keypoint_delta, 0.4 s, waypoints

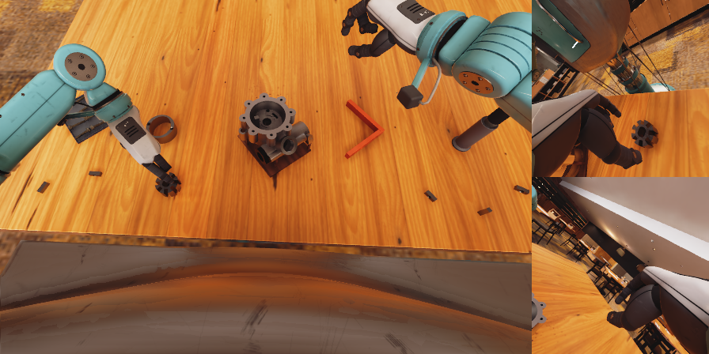R 150 311 400, -30 82 49, -44 -57 69, 9, tips 15 30 124, 15 63 125, 6 44 74. L -239 502 244, 0 100 1, -72 -1 70, 47, tips 15 -4 124, 15 -89 126, 6 -44 74. Base. Head 3 66. Camera 593, 0 92 40, 100 0 0

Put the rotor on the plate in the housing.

R500500500502503497498498503t500500500i500500500m500500499 L498552488521499509482499492t500500500i500500500m500500500
